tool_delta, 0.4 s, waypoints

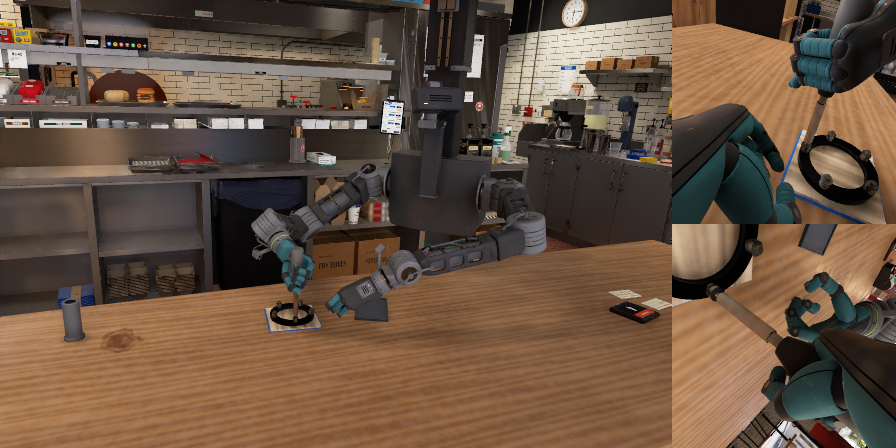R -84 479 1131, 0 28 -96, 91 40 12, 0, tips 37 65 102, 19 36 71, 5 37 69, -9 33 65. L 14 564 1209, -52 71 48, 67 0 74, 5, tips 18 -32 106, 18 -62 107, 7 -43 74, -10 -40 66. Base. Camera 623, 1 27 96, 100 -3 0

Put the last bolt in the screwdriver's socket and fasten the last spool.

R507503502500500500500t497509495i502509484m501506481r499509481 L500500500500500500501t500500500i500499500m500500500r500500500 B500500500
